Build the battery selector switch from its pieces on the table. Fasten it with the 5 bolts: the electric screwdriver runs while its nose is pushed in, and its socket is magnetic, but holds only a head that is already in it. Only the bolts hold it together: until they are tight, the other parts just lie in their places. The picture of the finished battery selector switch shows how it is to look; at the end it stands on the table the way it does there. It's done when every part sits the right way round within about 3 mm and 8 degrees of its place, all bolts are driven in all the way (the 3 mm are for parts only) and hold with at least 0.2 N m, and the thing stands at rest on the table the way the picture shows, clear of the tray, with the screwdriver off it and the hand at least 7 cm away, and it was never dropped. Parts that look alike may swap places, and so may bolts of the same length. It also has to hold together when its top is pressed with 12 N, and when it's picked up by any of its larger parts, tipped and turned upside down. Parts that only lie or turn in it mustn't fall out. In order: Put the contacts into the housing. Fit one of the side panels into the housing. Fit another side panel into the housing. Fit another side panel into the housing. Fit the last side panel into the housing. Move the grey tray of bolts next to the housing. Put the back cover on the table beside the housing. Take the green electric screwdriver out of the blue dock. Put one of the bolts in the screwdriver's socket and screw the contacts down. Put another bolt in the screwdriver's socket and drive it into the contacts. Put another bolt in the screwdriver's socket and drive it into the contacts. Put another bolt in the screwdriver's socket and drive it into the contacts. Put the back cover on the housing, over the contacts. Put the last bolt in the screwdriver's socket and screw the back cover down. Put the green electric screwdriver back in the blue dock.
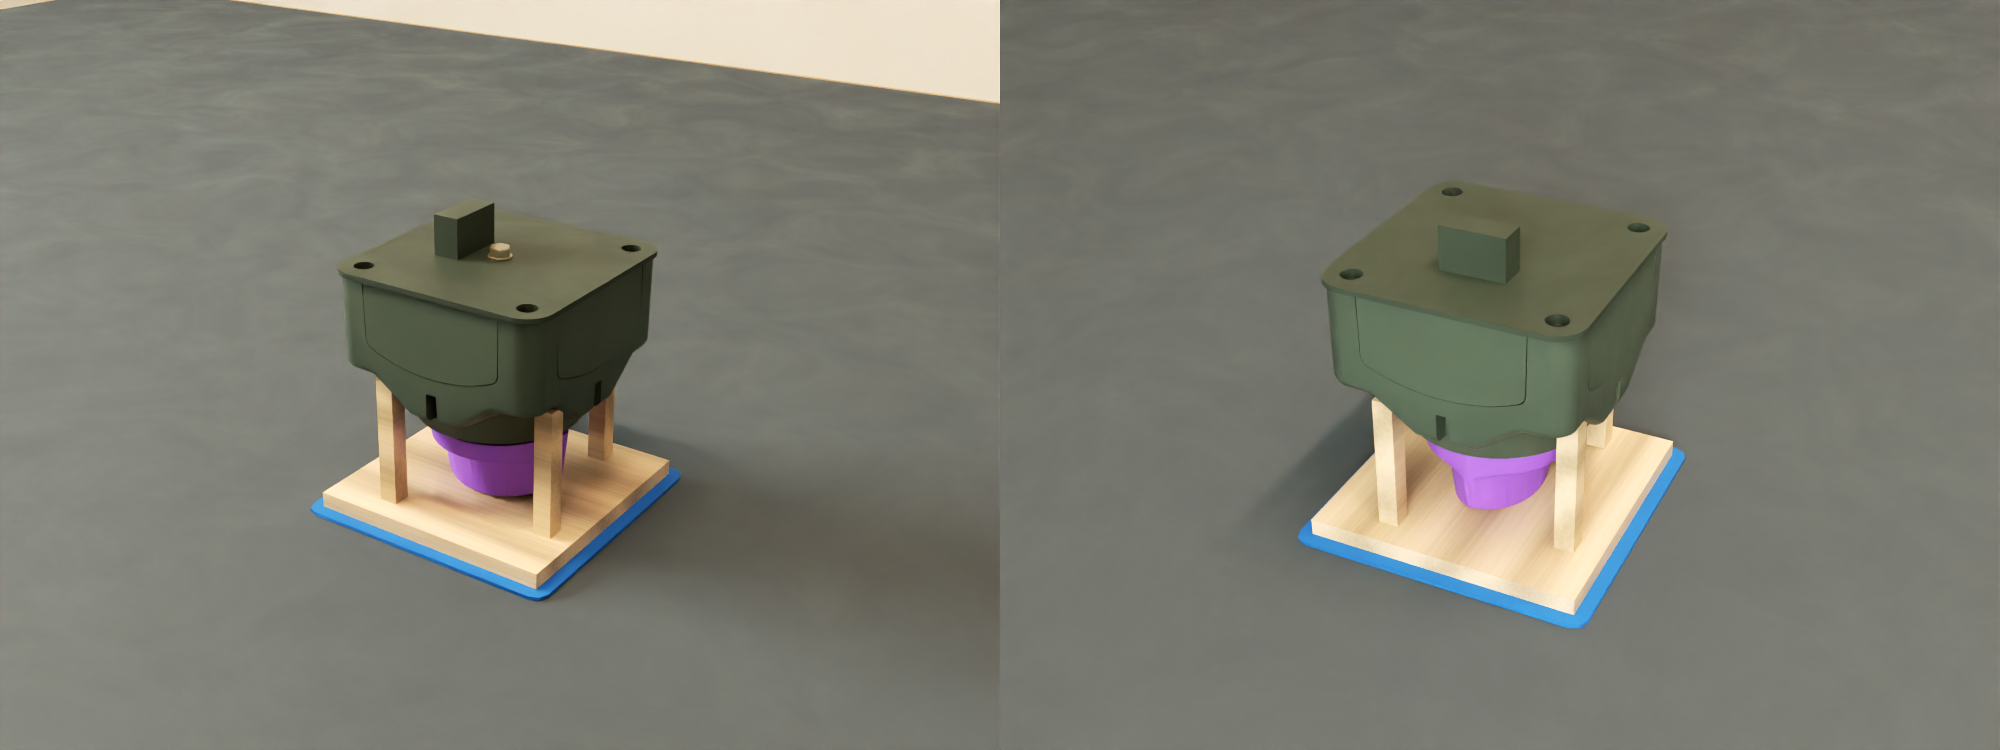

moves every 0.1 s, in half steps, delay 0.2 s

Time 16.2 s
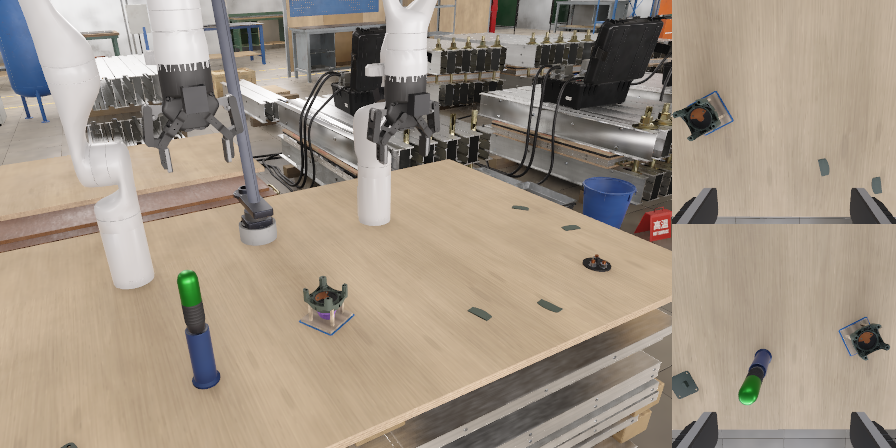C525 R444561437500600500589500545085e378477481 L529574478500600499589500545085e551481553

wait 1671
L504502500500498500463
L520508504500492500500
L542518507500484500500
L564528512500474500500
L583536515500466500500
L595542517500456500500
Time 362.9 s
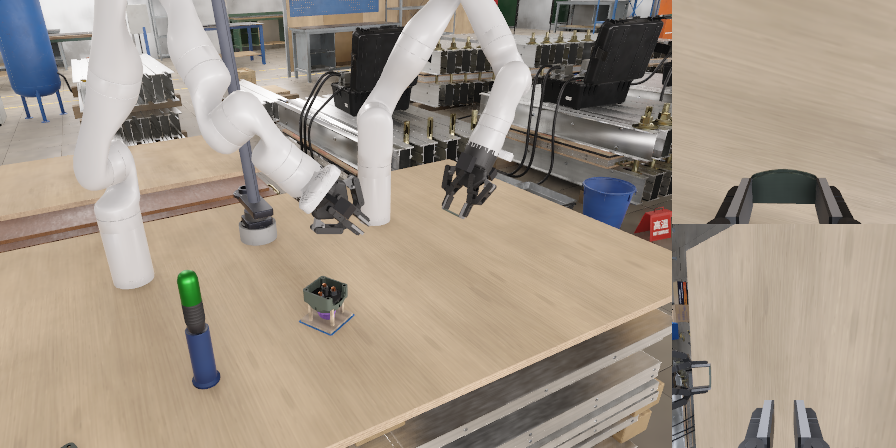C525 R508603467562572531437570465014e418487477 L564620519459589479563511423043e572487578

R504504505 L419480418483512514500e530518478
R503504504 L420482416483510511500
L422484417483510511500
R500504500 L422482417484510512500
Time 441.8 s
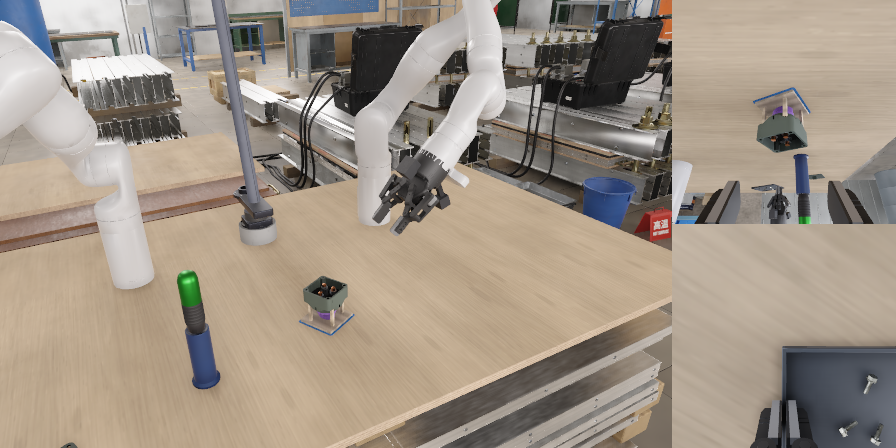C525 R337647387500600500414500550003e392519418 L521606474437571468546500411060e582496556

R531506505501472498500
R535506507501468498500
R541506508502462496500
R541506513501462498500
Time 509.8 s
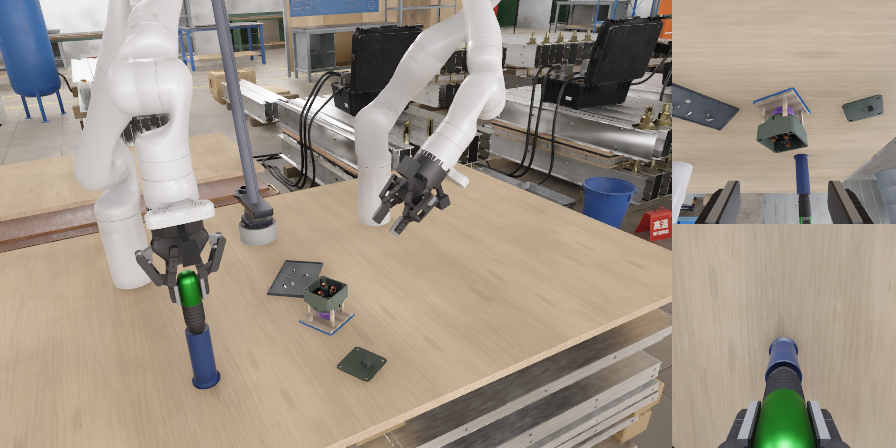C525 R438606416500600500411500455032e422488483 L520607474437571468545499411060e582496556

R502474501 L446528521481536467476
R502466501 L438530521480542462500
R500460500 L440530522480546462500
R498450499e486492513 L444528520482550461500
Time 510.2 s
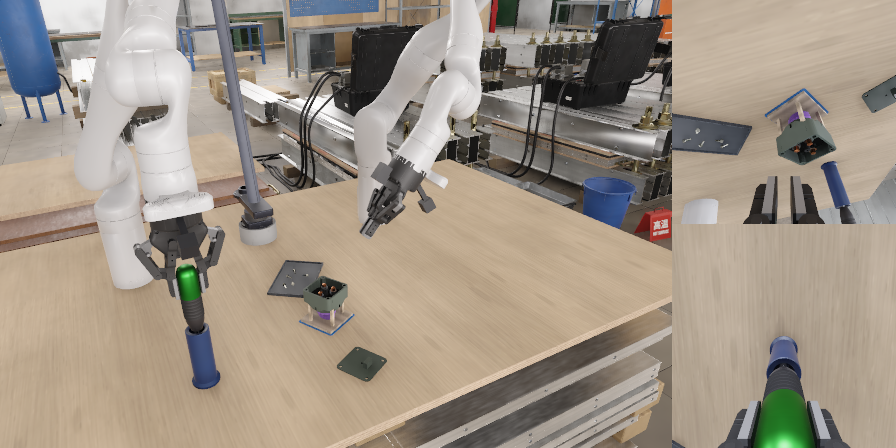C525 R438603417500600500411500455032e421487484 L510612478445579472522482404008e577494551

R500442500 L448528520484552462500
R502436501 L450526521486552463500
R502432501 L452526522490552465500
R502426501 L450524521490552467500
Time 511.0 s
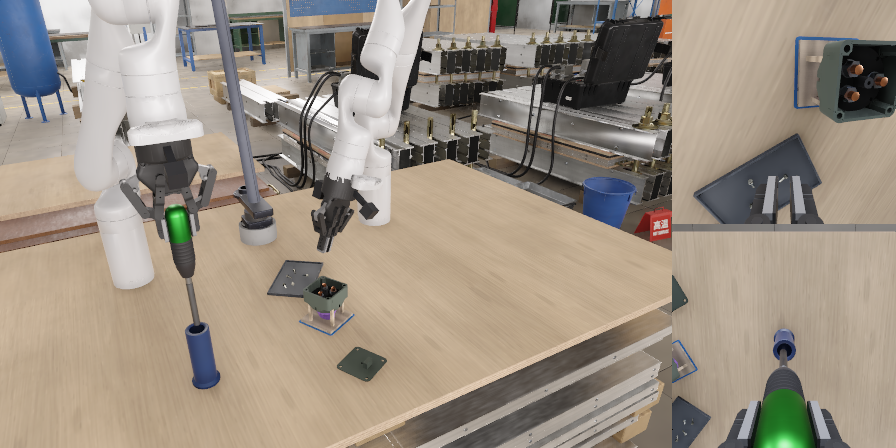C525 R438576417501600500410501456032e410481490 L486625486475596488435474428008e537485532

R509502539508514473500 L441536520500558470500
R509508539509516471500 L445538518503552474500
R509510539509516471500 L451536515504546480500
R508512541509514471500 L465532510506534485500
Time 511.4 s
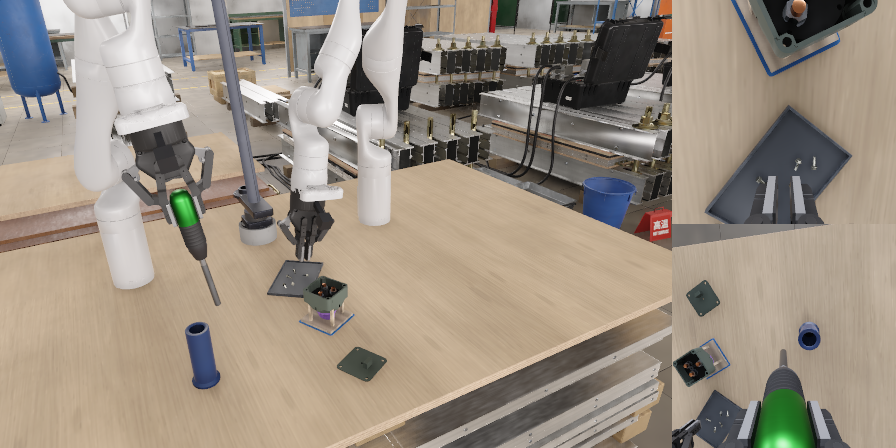C525 R440575424517598503408517464032e401478493 L476631490489599495410488457008e523488524

R506512540509514471500 L476530510504524488500
R507512538510512473500 L490520506501512494500
R507510533510510478500
R505510528507508483500 L500500500500500500500
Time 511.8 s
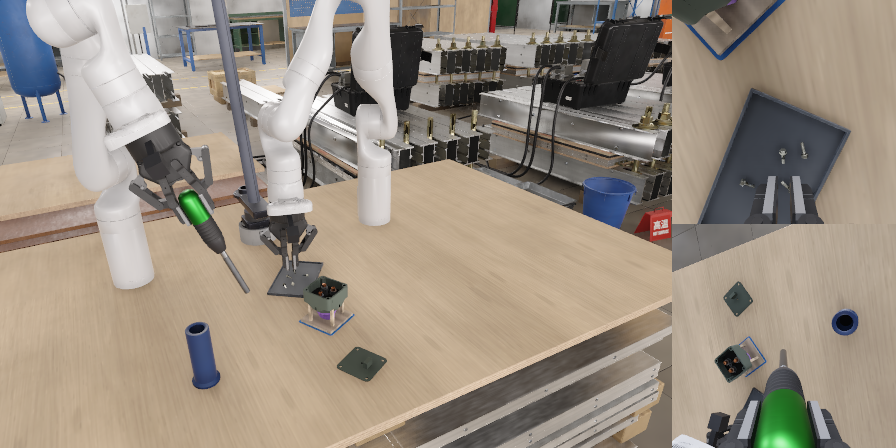C525 R441579434540592507412540476032e386475496 L469639492500600500402499480008e509495515

R505508521505506487500
R502504513504504493500
R500500504
hold
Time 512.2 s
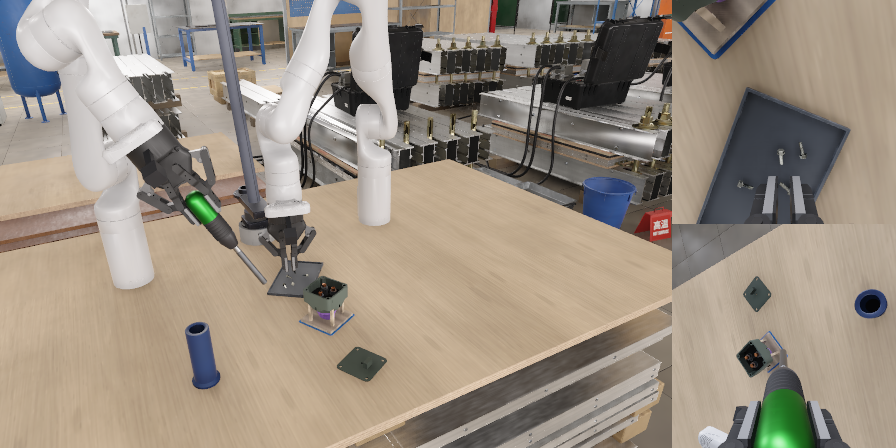C525 R442581438548587509415549482032e382475497 L469638492500600500402500480008e509495515

hold
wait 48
L500504500
L502512501500498500500
L502520501500496500500
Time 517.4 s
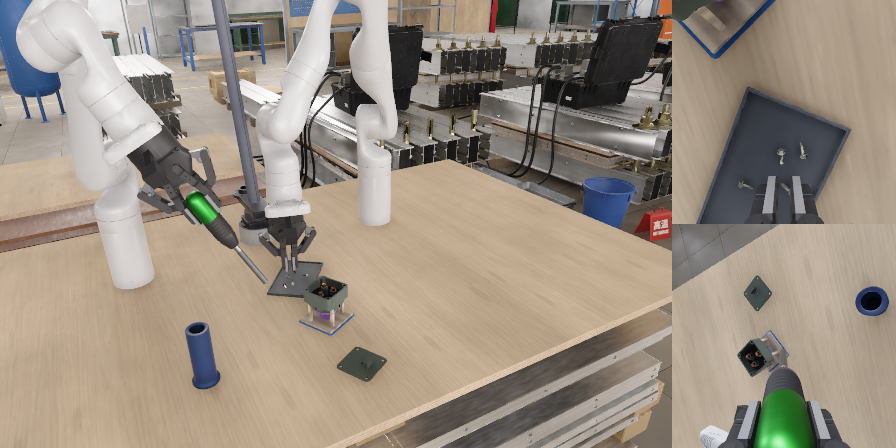C525 R442581438548587509415549482032e382475497 L469639492500600500402499480008e509495515

L502526501500494500500
L503526499500494500500
L502522501
L500516500
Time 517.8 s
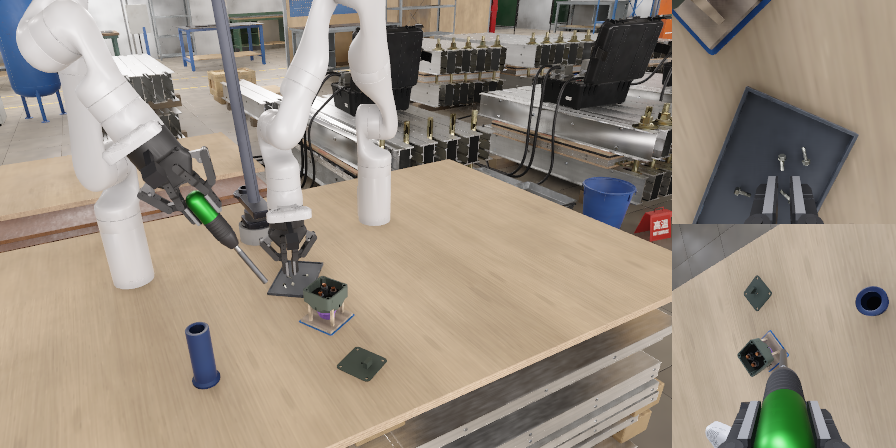C525 R442581438548587509415549482032e382475497 L469642492500600500403500477008e507497513

L502512501
L502508501
L500504500
L500504500
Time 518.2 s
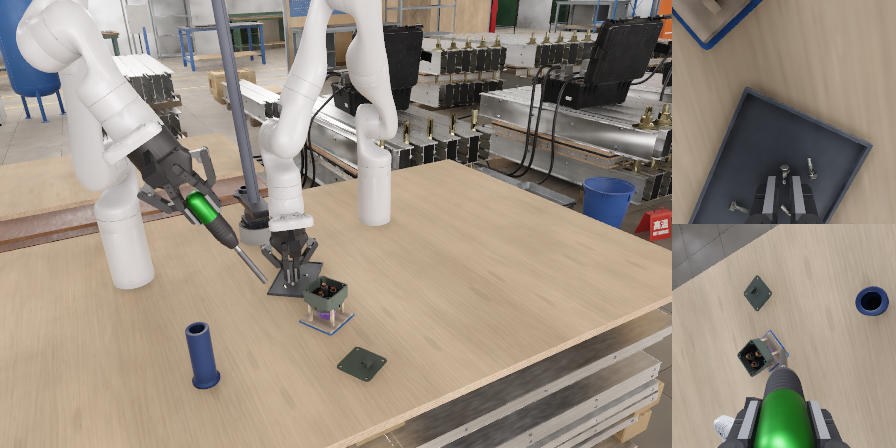C525 R442581438548587509415549482032e382475497 L469646492500600500403500475008e505499511

hold
hold
L500502500500500500497
hold
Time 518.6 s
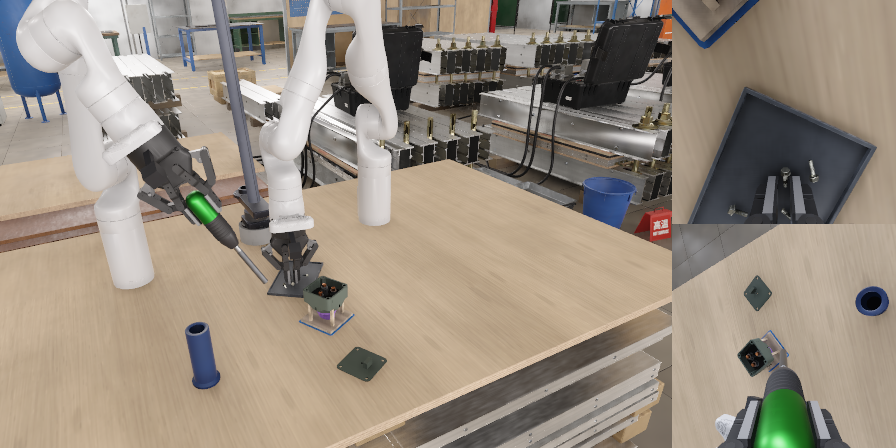C525 R442581438548587509415549482032e382475497 L469647492500600500403499476008e505499510

hold
hold
hold
hold
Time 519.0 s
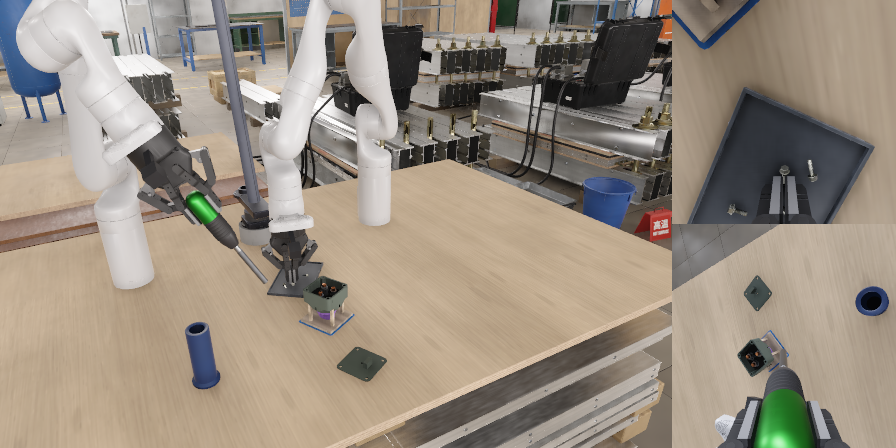C525 R442581438548587509415549482032e382475497 L469647492499600500403499476001e505499511

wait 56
L502502501
L502500501
L501492503
L501484503
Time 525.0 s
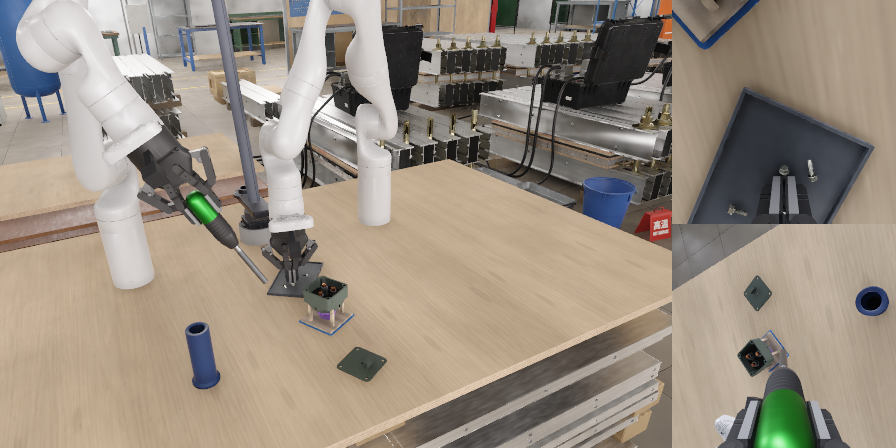C525 R442581438548587509415549482032e382475497 L469647492499600500403499476002e505499511

L500466491498508504500
L502452480497518510500e564482512
L501452469496528516500
L502462462495536518500e592500493
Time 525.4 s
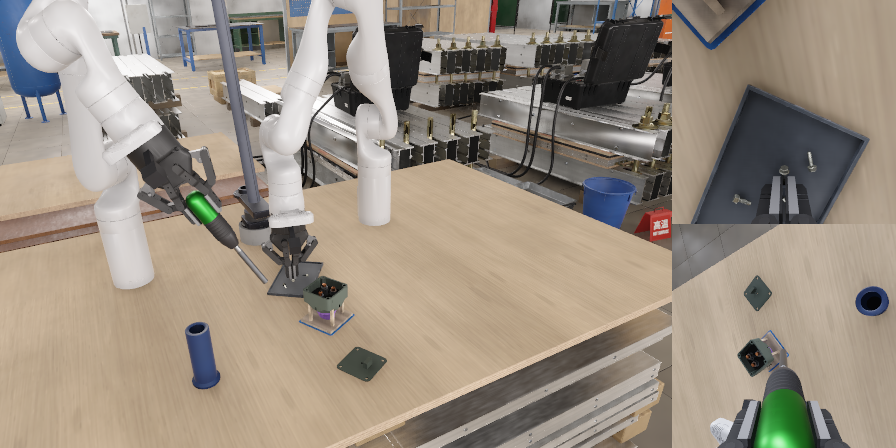C525 R442581438548587509415549482032e382475497 L469643492499600499403499478002e507497513

L501470460492538519500
L500476459491538520500
L500480459489540521506
L501502503501496498500
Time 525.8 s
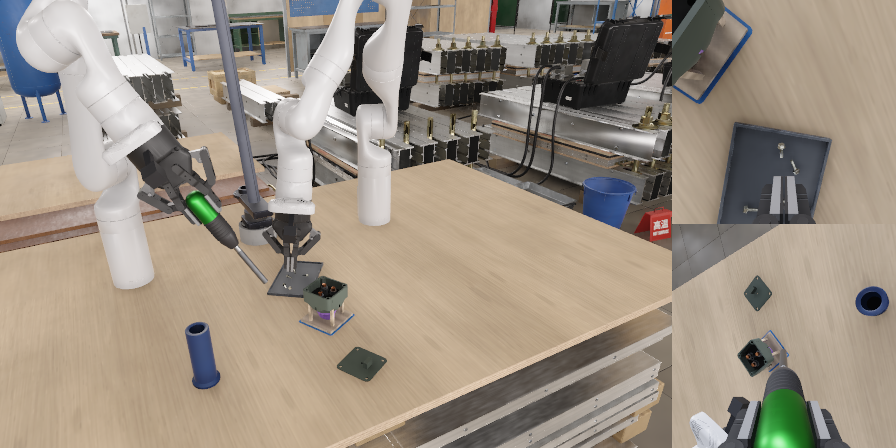C525 R442581438548587509415549482032e382475497 L470634485487599496401487502000e525495513

hold
hold
L504500500
hold
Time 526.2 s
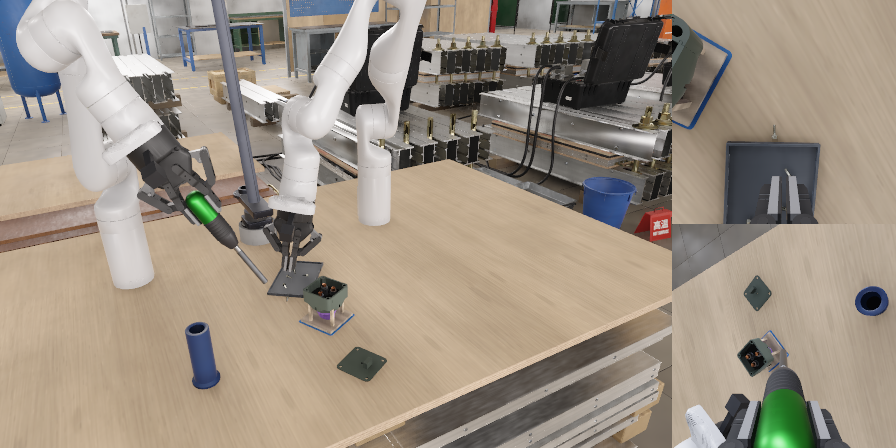C525 R442581438548587509415549482032e382475497 L469633483483598496402483509002e529496512

hold
hold
hold
hold
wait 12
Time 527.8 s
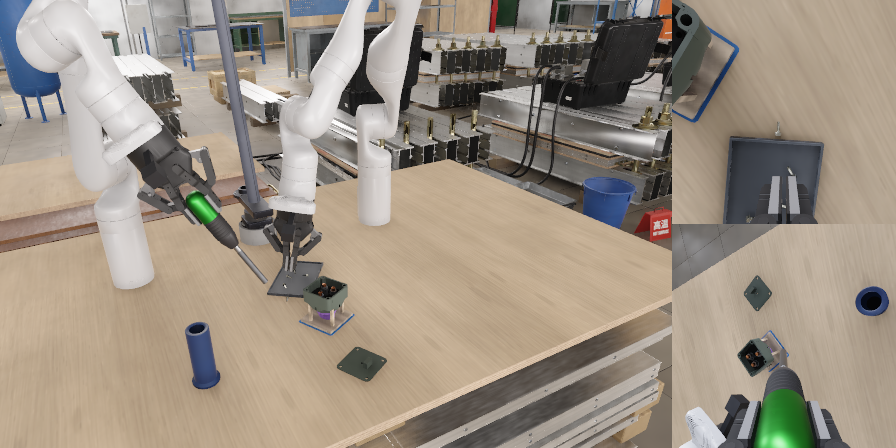C525 R442581438548587509415549482032e382475497 L470633483484599496402484507003e528496513

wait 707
L500500500500502500507
L500500504498512499500
L500500509497524496500
L500502513496538495500
L500502513494548494500
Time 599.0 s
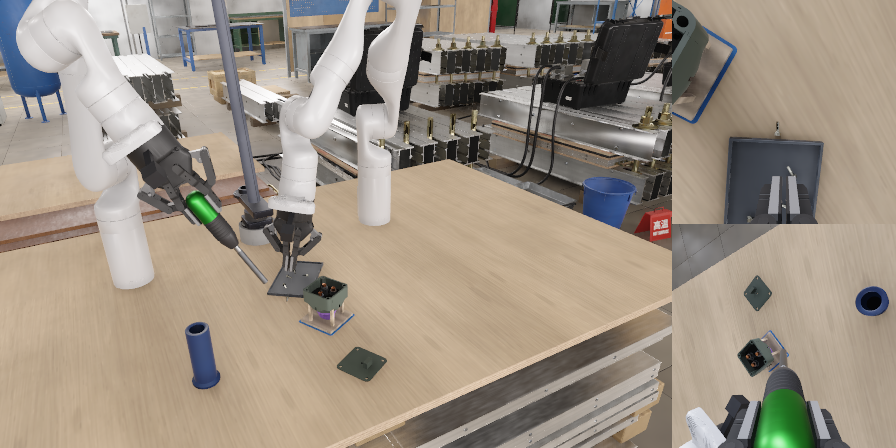C525 R442581438548587509415549482032e382475497 L470633484484599496402485513009e528496512

L500502516492556493500
L500502516493560492500e509512487
L498502517495562493500
L499504515495562493500
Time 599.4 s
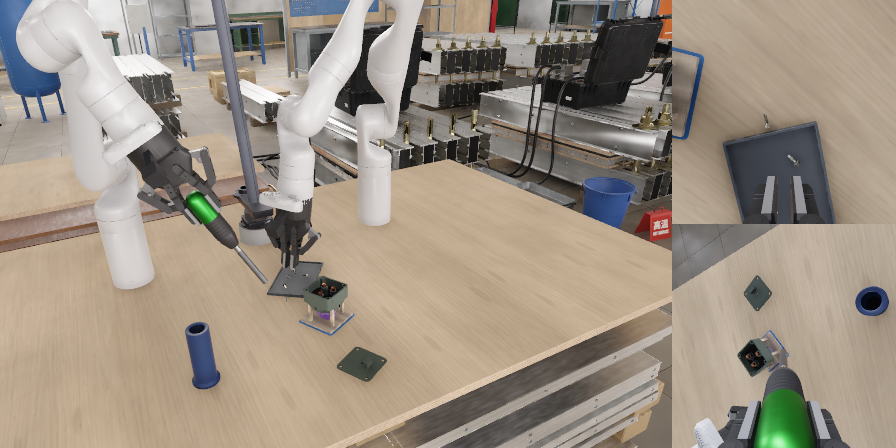C525 R442581438548587509415549482032e382475497 L469634487487599496410490543009e529497512

L499504515495562493500
L500504513497562494500
L499504511497562494500
L499504511497562494500
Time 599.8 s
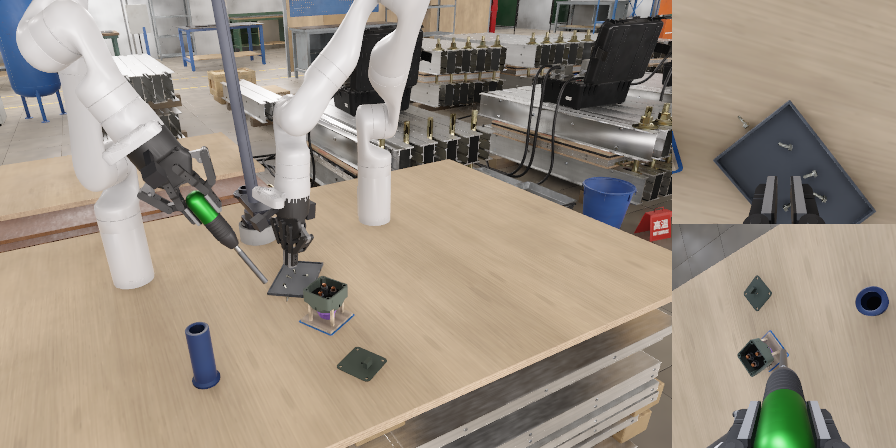C525 R442581438548587509415549482032e382475497 L469634490492600497443497582009e531500507

L499506515498562495500
L500506513499562493500e506524476
L500508513499562493500
L500508513498562495500
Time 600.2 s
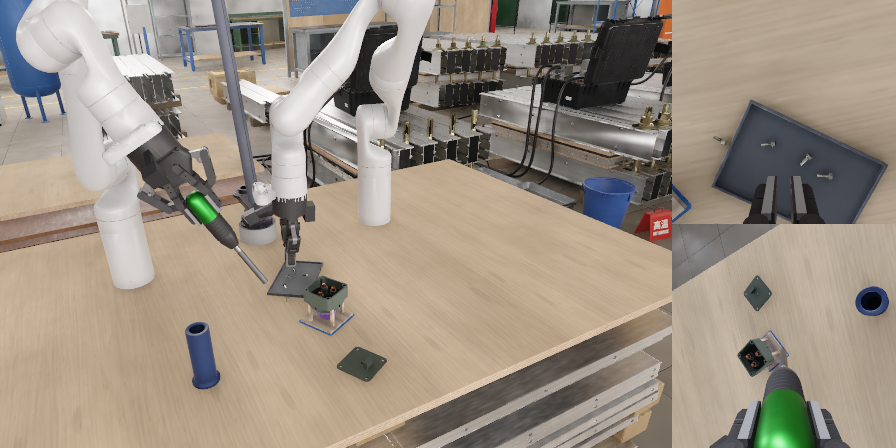C525 R442581438548587509415549482032e382475497 L469635493495600498480501598009e531503504

L501510514500554496500
L501510510500542496500
L499508506501532498500
L500506504501522498500
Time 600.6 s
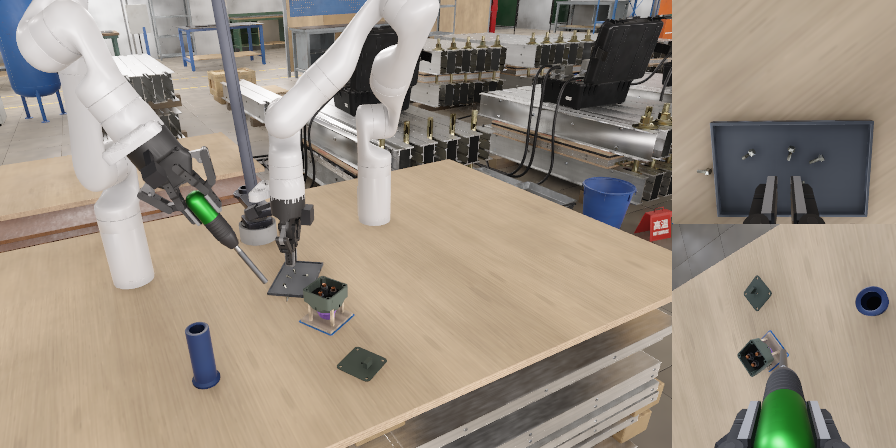C525 R442581438548587509415549482032e382475497 L469637496499600499527501596009e532509499

L502504501501510498500
hold
L498500499500500500500
hold
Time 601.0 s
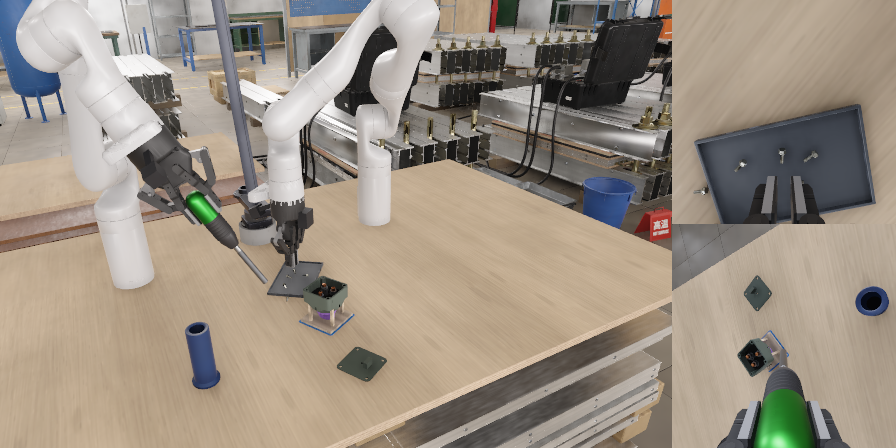C525 R442581438548587509415549482032e382475497 L469638497500600500540500592009e532510498

L500500500
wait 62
L500504500
L498514499500504500500e497512489
L498522499500506500500
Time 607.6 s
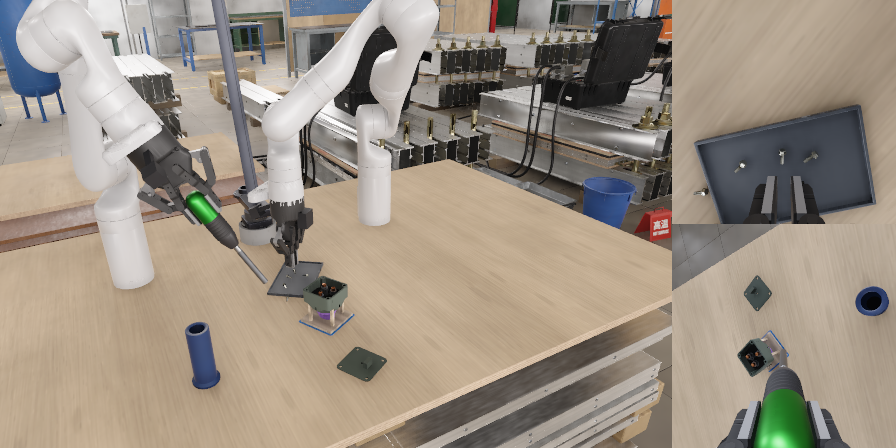C525 R442581438548587509415549482032e382475497 L469638497500600500540500592009e532510498

L498526499500506500500
L501524498
L502522501500502500500
L500516500
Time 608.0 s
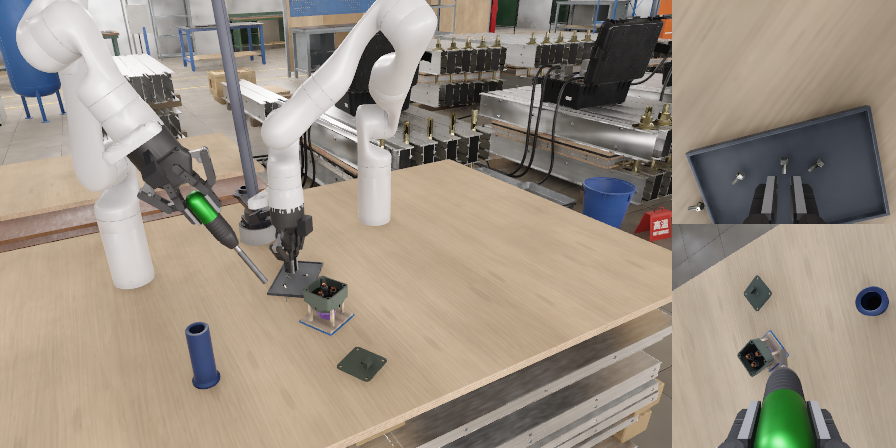C525 R442581438548587509415549482032e382475497 L469644496500600500543500590009e530514494

L499510502
L500506500
L500506500
hold
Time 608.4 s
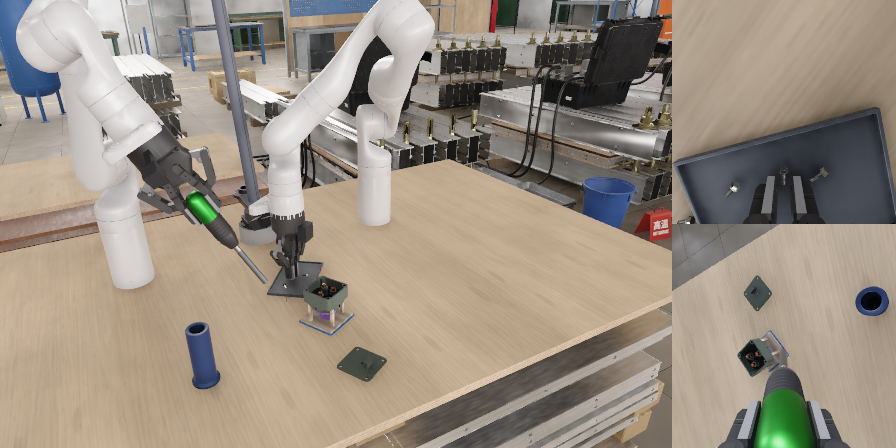C525 R442581438548587509415549482032e382475497 L469646496500600500544500590009e529515493

L500504500
hold
L500502500500500500496
hold
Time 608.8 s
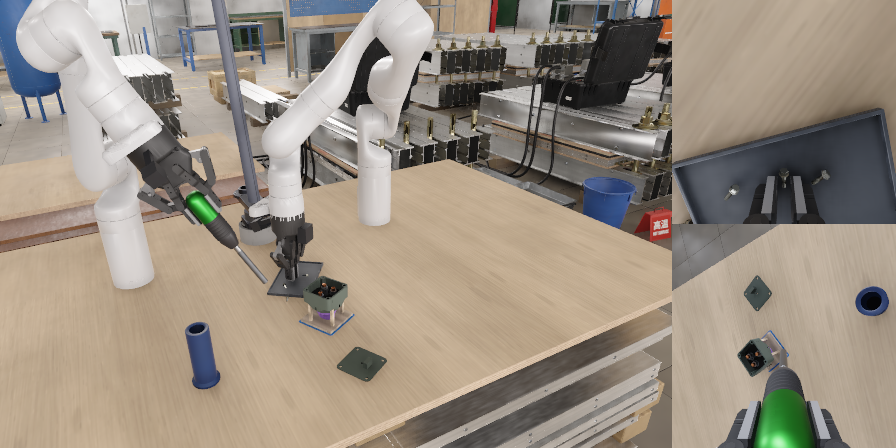C525 R442581438548587509415549482032e382475497 L469647496500600500544500590009e528515493

hold
hold
hold
L500500500500500500497
